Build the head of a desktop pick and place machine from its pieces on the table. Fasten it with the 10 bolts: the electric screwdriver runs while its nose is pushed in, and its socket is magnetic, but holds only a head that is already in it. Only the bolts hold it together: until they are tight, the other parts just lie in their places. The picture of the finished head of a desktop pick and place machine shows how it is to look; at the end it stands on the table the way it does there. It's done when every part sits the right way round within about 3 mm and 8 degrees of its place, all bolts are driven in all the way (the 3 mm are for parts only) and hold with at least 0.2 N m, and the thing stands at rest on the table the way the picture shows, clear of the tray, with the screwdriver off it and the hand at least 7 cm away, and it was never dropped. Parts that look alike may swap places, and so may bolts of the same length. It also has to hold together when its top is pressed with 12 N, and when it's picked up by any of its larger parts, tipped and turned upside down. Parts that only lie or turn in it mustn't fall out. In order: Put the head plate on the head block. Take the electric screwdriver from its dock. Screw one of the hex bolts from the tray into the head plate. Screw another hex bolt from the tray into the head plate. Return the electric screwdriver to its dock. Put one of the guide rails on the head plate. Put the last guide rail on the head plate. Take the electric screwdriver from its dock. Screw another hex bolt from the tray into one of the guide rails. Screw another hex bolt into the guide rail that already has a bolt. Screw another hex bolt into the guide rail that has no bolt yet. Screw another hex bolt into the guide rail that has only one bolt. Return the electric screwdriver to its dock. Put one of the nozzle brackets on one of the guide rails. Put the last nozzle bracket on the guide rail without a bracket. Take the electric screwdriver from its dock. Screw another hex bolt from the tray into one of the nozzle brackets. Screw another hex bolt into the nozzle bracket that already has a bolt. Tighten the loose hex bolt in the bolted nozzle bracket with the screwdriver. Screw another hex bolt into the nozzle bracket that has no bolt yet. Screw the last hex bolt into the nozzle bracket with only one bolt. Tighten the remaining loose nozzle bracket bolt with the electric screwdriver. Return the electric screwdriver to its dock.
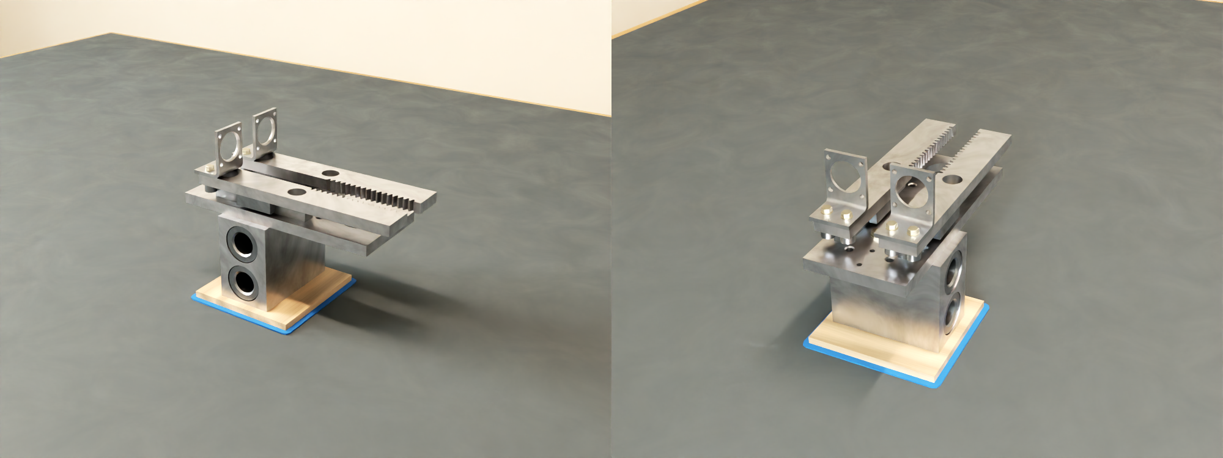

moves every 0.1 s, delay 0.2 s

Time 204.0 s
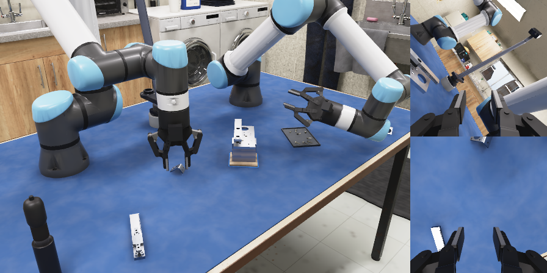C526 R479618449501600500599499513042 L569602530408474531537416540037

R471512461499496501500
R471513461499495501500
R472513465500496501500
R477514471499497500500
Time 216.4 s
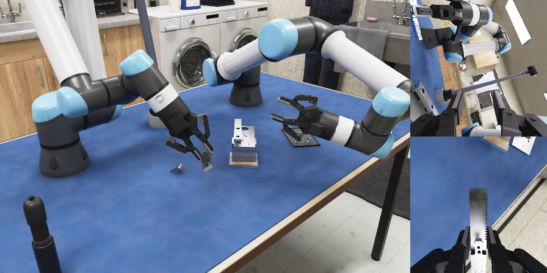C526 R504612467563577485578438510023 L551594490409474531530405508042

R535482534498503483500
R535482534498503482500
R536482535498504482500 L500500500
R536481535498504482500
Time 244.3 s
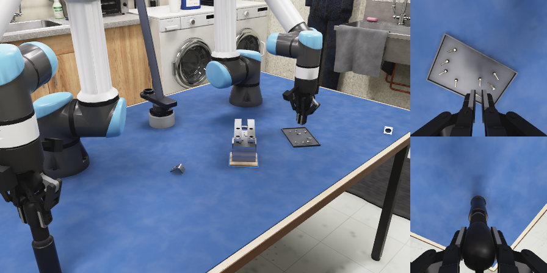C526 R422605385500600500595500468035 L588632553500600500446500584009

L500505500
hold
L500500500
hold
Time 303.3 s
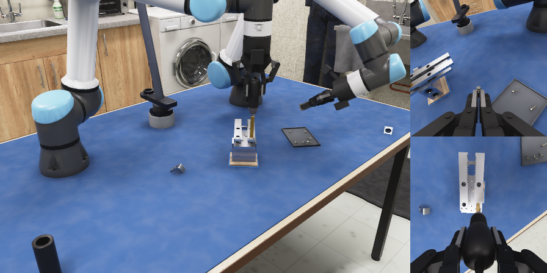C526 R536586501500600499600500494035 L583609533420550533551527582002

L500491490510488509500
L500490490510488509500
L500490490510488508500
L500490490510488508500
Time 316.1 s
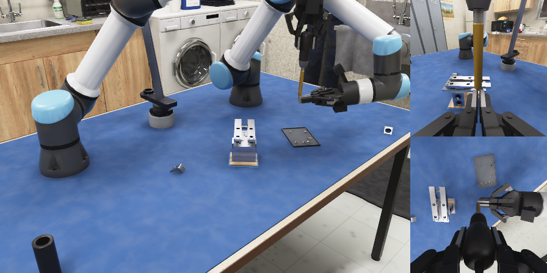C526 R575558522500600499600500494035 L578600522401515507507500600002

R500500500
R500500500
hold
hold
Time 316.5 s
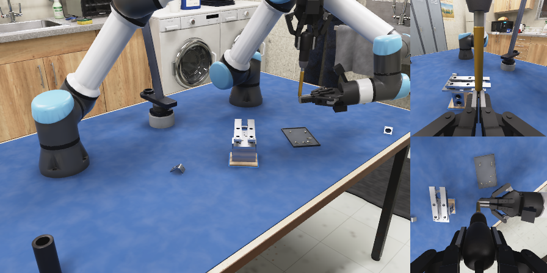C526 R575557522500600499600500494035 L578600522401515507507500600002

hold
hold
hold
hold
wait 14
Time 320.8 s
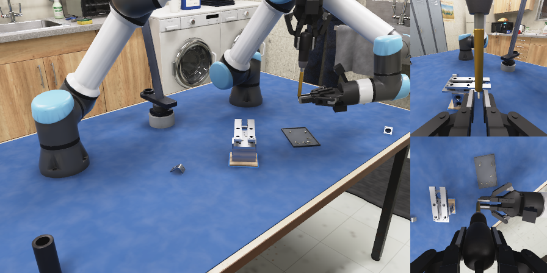C526 R574557522500600499600500494035 L578599522401514507507500600012

R475505496 L514498499500500499497
R468511495 L515499500501499498500
R463514493 L514501502502497496500
R461516492 L509504506504495493500
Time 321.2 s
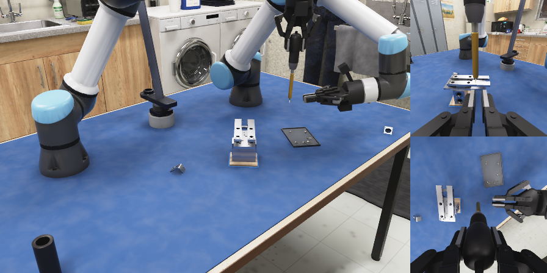C526 R564560521500600499600500494035 L583599522401516506506499600008

R460517491500500500500 L504507509506493491500
R462517492 L500509510507491489500
R465516493 L498510511507491487500
R473514495 L497510512507491487500
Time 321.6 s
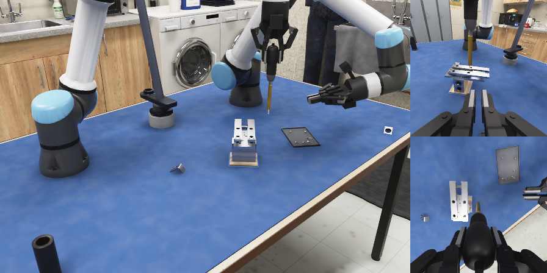C526 R547568517501600500600499494035 L586602526404527498495491599008

R481514497 L497511512507490487500
R490512498 L498511512507490486500
R497510499 L498510513508491486500
R500507500501500500500 L497510512508491486500
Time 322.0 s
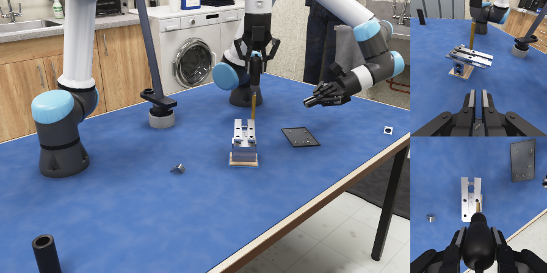C526 R538575515501600499600499494035 L585607531412545488478482596008

R500505501 L497510512507490486500
R500501500500500500500 L498510512507490486500
L498510513507491487500
R500499500 L498510513507491487500
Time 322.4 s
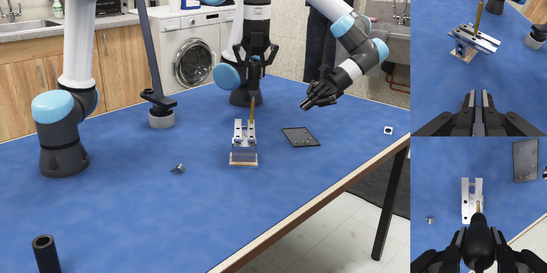C526 R538577515500600500600500494035 L584611536424563483461478589008

L498510512508490487500
L498510512508490486500
L498511513508491486500
L498510513507491487500
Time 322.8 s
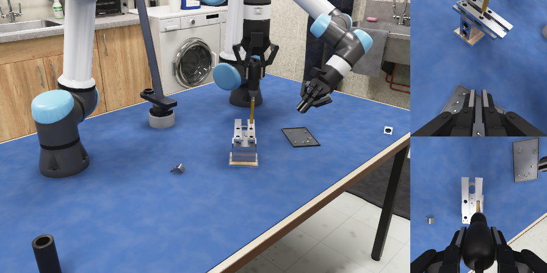C526 R538577515500600500600500494035 L583616542440578481444477580008

L498510513507491487500
L498510512508491487500
L498510512508490487500
L498510513507490487500
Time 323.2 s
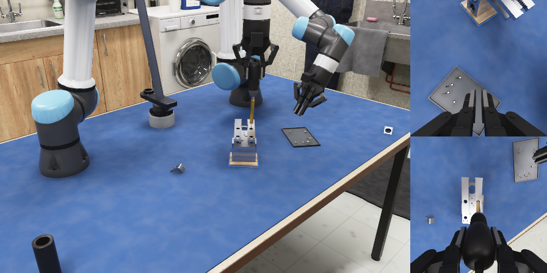C526 R538577515500600500600500494035 L582621547459590484430480568008

L498510513508491487500
L498510513508491487500
L498510513507491487500
L498510513507491487500
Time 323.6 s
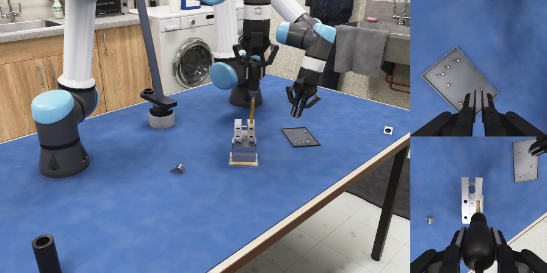C526 R538577515500600500600500494035 L581625553478597490417488555008

L498510512507492488500
L498511509506493491500
L499513507505495493500
L499514504
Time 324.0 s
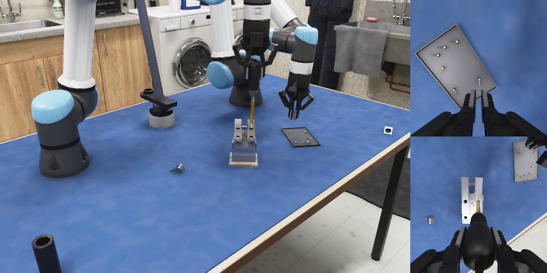C526 R538577515500600500600500494035 L581630558496600497410497543008

L499513501
L500510500500500499500
L500506500
hold
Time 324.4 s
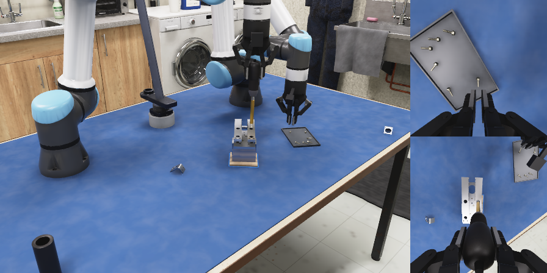C526 R538577515500600500600500494035 L580635559500600500409500542008

L500501500
hold
hold
hold
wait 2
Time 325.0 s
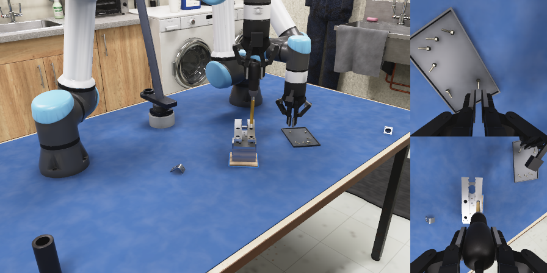C526 R538577515500600500600500494035 L580636559500600500409500542008

hold
hold
hold
hold
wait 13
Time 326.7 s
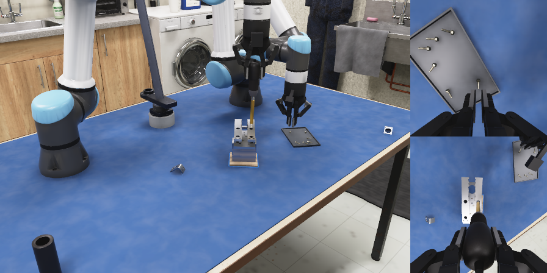C526 R538577515500600500600500494035 L580636559500600500409500542008

hold
hold
hold
hold
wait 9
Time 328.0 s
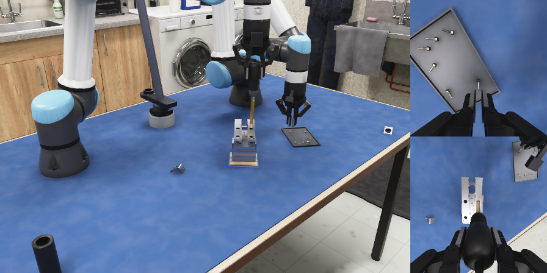C526 R538577515500600500600500494035 L580636559500600500409500542008

hold
hold
hold
hold
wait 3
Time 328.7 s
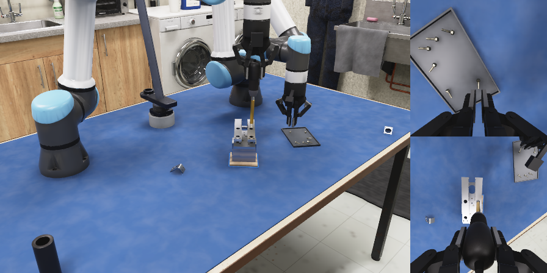C526 R538577515500600500600500494035 L580636559500600500409500542008

hold
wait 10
L500502500500499500500
R501499501499500501500 L500505500
R501501501 L500508500
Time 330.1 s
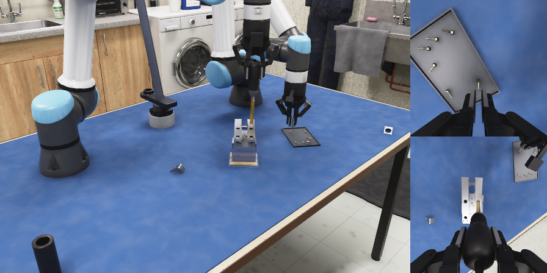C526 R538577515500600500600500494035 L580636559500600500409500541008

R500504501 L500510499500499500500
R500506500 L500509499
R500507500 L500508500
R500507500 L500506500
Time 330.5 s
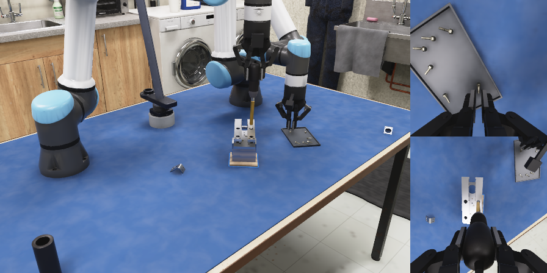C526 R538579516500600499600500494035 L580640559500600500408500540008

R500505500 L499504500
R500503500
R500502500 L500501500
R500501500
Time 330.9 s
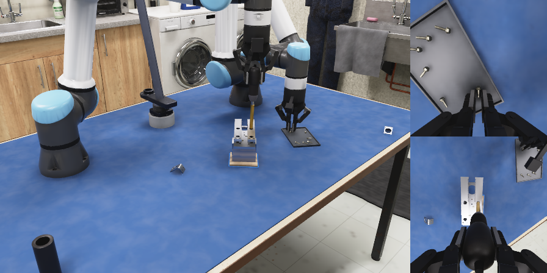C526 R538582516500600499600500494035 L580642559500600500408500540008

R500500500
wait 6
R500500500
R500502500
R500504500
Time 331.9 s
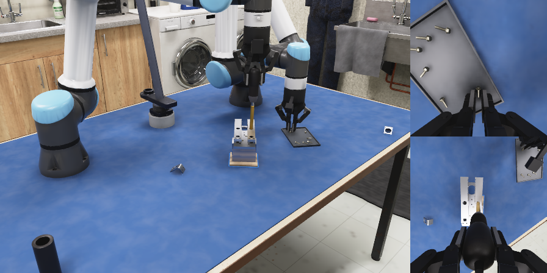C526 R538582516500600499600500494035 L580642559500600500408500540008

R500504500
R500504500
R500504500
hold
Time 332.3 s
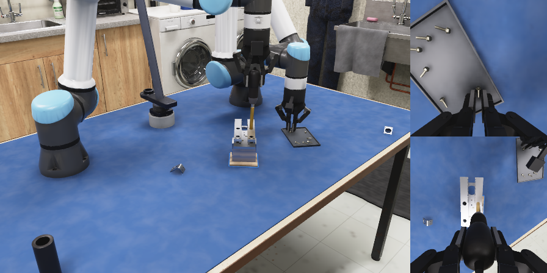C526 R538584516500600499600500494035 L580642559500600500408500540008

hold
hold
hold
R500504500
R500505500
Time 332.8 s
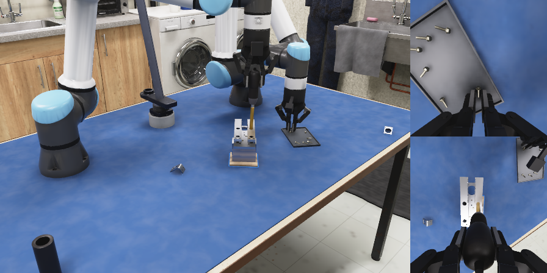C526 R538584516499600499600500494035 L580642559500600500408500540008

L500501500500500500495
hold
R500504500
hold
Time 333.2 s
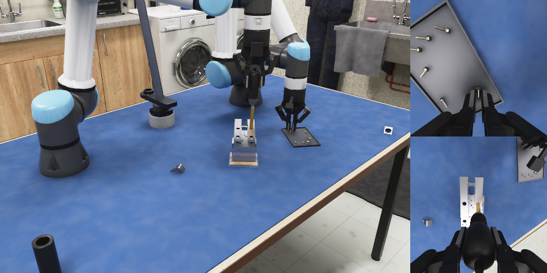C526 R538584516499600499600500494035 L580642559500600500408500540002

R500504500
R500505500
hold
hold
